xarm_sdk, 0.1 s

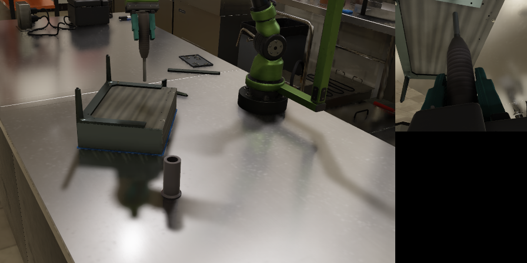R 398 -110 252, 11 42 -90, -97 26 0, 37. Camera 977 1098 604, -49 -75 -44, -85 52 5
arm.set_servo_cartesian([397.9, -109.8, 252.0, 179.8, 26.0, -105.0])
arm.set_gripper_position(335)

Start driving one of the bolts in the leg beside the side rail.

arm.set_servo_cartesian([425.7, -141.9, 253.0, 180.1, 26.0, -105.0])
arm.set_gripper_position(245)
